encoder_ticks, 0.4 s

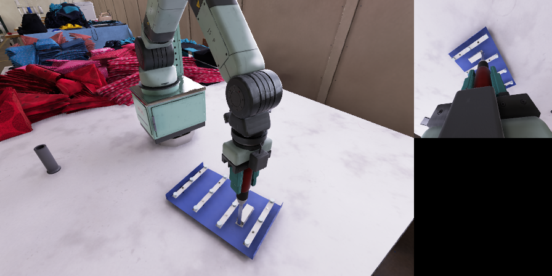R joints 3 45 0 90 0 45 0, 538 -61 185, 0 0 -100, -5 -100 0, 34. Camera 772 -308 553, -69 44 -58, 56 83 -3
2087,2559,2050,3077,2046,2557,2048,34

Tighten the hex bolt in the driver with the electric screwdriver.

2086,2558,2050,3073,2046,2561,2049,25
